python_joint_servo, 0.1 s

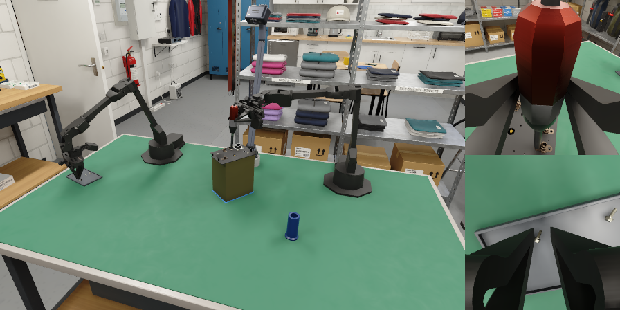R joints -35 21 100 -1 60 -6, 403 -708 787, -2 0 -100, -47 -88 1, 14. L joints 88 5 93 -77 55 -88, 241 -16 1082, 82 -50 -27, -51 -86 4, 33. Camera 1341 318 1507, -85 -26 -45, -29 96 0
right.servo_j([-0.602, 0.371, 1.742, -0.010, 1.049, -0.104])
right.gripper.move(0.014)
left.servo_j([1.534, 0.094, 1.624, -1.338, 0.967, -1.542])
left.gripper.move(0.033)

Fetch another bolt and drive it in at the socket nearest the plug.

left.servo_j([1.534, 0.093, 1.626, -1.340, 0.966, -1.541])
left.gripper.move(0.023)
